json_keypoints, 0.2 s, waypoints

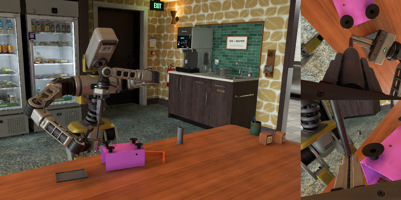R 344 -123 899, -68 70 -22, 73 68 -9, 2. L 336 -92 1061, 0 -16 -99, 72 -68 11, 32. Base. Camera 1692 -629 1411, -83 52 -20, 53 85 2
{"right": {"points": [425.5, -207.2, 925.9, 336.4, -130.4, 900.0, 352.3, -115.7, 897.9]}, "left": {"points": [335.9, -73.5, 1179.0, 354.4, -109.8, 1063.2, 316.9, -74.4, 1057.8]}, "base": [0.0, 0.0, 0.000]}

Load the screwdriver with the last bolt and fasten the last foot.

{"right": {"points": [425.5, -207.1, 926.3, 337.0, -129.6, 900.7, 351.6, -116.0, 898.9]}, "left": {"points": [338.2, -73.6, 1177.1, 352.9, -106.3, 1060.7, 322.4, -77.5, 1056.4]}, "base": [0.8, 0.0, 0.000]}
